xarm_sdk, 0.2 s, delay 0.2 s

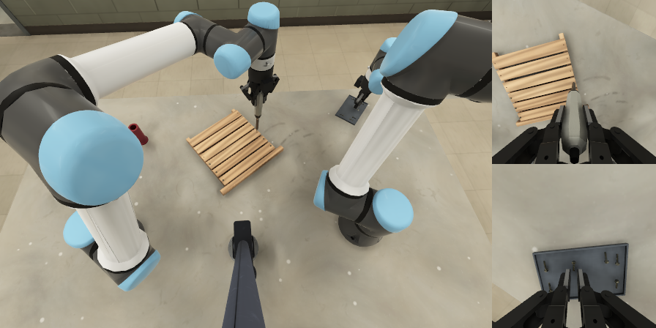R 583 -543 40, 1 0 -100, -70 71 -1, 10. L 464 -78 228, 0 -1 -100, 38 -93 1, 27. Camera -97 -3 844, 45 -2 -89, -5 -100 0
right.set_servo_cartesian([582.5, -542.7, 40.2, -179.6, 0.0, -135.6])
right.set_gripper_position(100)
left.set_servo_cartesian([464.0, -78.4, 228.1, 179.6, -0.1, 22.1])
left.set_gripper_position(265)

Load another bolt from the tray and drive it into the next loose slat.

right.set_servo_cartesian([582.4, -542.7, 34.1, -179.6, 0.0, -135.5])
left.set_servo_cartesian([461.9, -79.0, 226.3, 179.6, -0.1, 22.1])
left.set_gripper_position(167)
